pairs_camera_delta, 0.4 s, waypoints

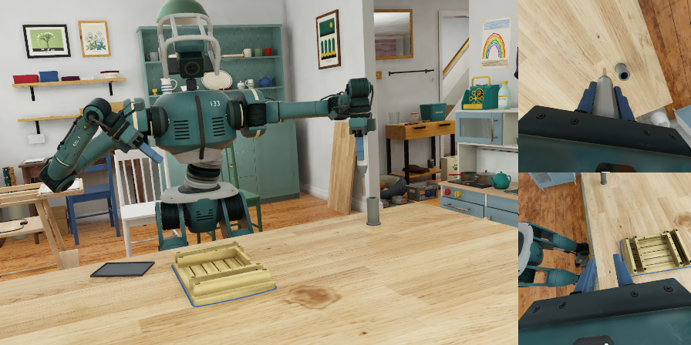R -294 -41 1333, 73 62 30, 35 4 -94, 32. L 321 -52 1440, 8 98 15, 41 -17 90, 30. Base. Camera 447, -8 -98 -16

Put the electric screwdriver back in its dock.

R: position x=+0 y=+1 z=+0 rotation rx=+0.3 ry=-0.1 rz=-0.2 | L: position x=-1 y=-1 z=+0 grip=-29 | base forward=-4 left=+18 turn_left=+5.2
